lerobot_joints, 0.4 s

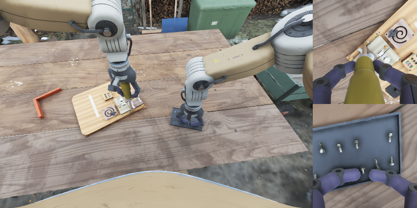R joints 95 3 -128 92 -59 5 -67, 350 -154 7, -6 -11 -99, -42 -90 13, 12, tips 0 -15 130, 0 14 131. L joints 109 4 -115 84 -70 20 69, 415 116 147, -2 2 -100, 18 98 2, 22, tips 0 19 146, 0 -20 146. Torso joints 479. Base. Head 0 57. Camera 94 0 575, 54 0 -84, 0 -100 0
{"right_j1.pos": 94.9, "right_j2.pos": 3.3, "right_j3.pos": -127.8, "right_j4.pos": 91.9, "right_j5.pos": -58.7, "right_j6.pos": 4.9, "right_j7.pos": -67.2, "right_grip.pos": 9, "right_thumb_x.pos": 0.0, "right_thumb_y.pos": -14.7, "right_thumb_z.pos": 130.0, "right_index_x.pos": 0.0, "right_index_y.pos": 13.7, "right_index_z.pos": 130.8, "left_j1.pos": 109.2, "left_j2.pos": 4.2, "left_j3.pos": -114.8, "left_j4.pos": 84.4, "left_j5.pos": -69.9, "left_j6.pos": 20.1, "left_j7.pos": 68.9, "left_grip.pos": 17, "left_thumb_x.pos": 0.0, "left_thumb_y.pos": 18.7, "left_thumb_z.pos": 145.7, "left_index_x.pos": 0.0, "left_index_y.pos": -19.8, "left_index_z.pos": 146.3, "t1.pos": 479.1, "forward.pos": 0.0, "left.pos": 0.0, "turn_left.pos": 0.0, "pan.pos": -0.1, "tilt.pos": 57.0}

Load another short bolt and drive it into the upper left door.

{"right_j1.pos": 94.3, "right_j2.pos": 3.1, "right_j3.pos": -128.3, "right_j4.pos": 91.7, "right_j5.pos": -58.2, "right_j6.pos": 4.0, "right_j7.pos": -67.4, "right_grip.pos": 9, "right_thumb_x.pos": 0.0, "right_thumb_y.pos": -14.3, "right_thumb_z.pos": 130.0, "right_index_x.pos": 0.0, "right_index_y.pos": 13.7, "right_index_z.pos": 130.7, "left_j1.pos": 109.2, "left_j2.pos": 4.1, "left_j3.pos": -114.8, "left_j4.pos": 84.3, "left_j5.pos": -69.9, "left_j6.pos": 20.2, "left_j7.pos": 68.8, "left_grip.pos": 5, "left_thumb_x.pos": 0.0, "left_thumb_y.pos": -12.1, "left_thumb_z.pos": 129.7, "left_index_x.pos": 0.0, "left_index_y.pos": 24.1, "left_index_z.pos": 119.4, "t1.pos": 478.5, "forward.pos": 0.0, "left.pos": 0.0, "turn_left.pos": 0.0, "pan.pos": -0.1, "tilt.pos": 57.0}
